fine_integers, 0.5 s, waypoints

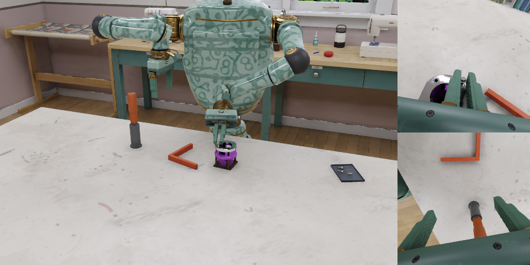R 440 -200 242, 0 -1 -100, 96 -28 0, 96. L 548 22 104, 86 0 -51, -1 -100 -3, 11. Base. Camera 1846 183 705, -90 -16 -40, -17 99 -1
43977,-19984,24162,25117,18738,-81,9627,54759,2229,10448,-27191,358,-15411,1066,0,0,0

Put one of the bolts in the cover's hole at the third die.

44020,-19922,24156,25091,18835,-18,9627,53971,2095,10048,-24609,264,-19254,33,30,-2,3
